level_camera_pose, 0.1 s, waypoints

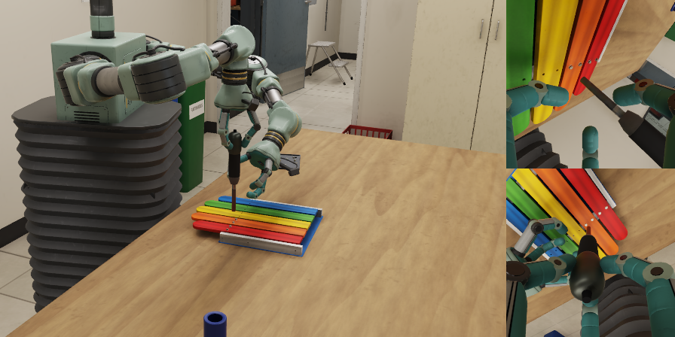R -38 426 1370, 0 100 -1, -100 -1 -4, 28, tips 0 -25 144, 18 9 143, -18 10 143. L -8 563 1405, -46 59 -67, 55 -40 -73, 49, tips 0 33 134, 28 -16 134, -28 -17 134. Base. Camera 1421, 1 34 94, 100 -2 0
R490606592500600499400499496028t500500500i500500500m500500500 L498641601454559433555460427049t500500500i500500500m500500500 B500500500

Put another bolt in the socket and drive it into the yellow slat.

R490606592500600501400500496014t499516494i487491493m516488490 L498641601454559433555460427050i500500501 B500501500
